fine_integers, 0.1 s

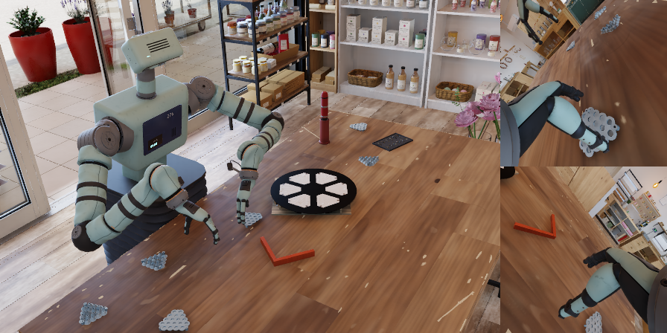R 502 -260 151, 0 1 -100, 99 17 0, 81, tips 12 -10 103, 18 88 105, 3 90 105. L 431 22 38, 0 -1 -100, -41 91 -1, 81, tips 13 11 103, 17 -89 104, 3 -89 106. Base. Camera 1355 -1093 1007, -54 69 -48, 81 59 -7
50203,-26005,15071,-20220,-24039,-105,8060,1233,-1004,10288,1767,8808,10459,302,8958,10482,43099,2208,3791,6652,-30663,216,8060,1262,1082,10306,1748,-8935,10412,322,-8925,10571,0,0,0

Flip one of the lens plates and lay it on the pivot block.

50200,-26004,15076,-20217,-24036,-103,8060,1237,-1011,10285,1775,8954,10370,305,8979,10479,43216,2316,3694,6651,-30662,212,8060,1263,883,10405,1747,-8737,10512,324,-8672,10485,0,0,0
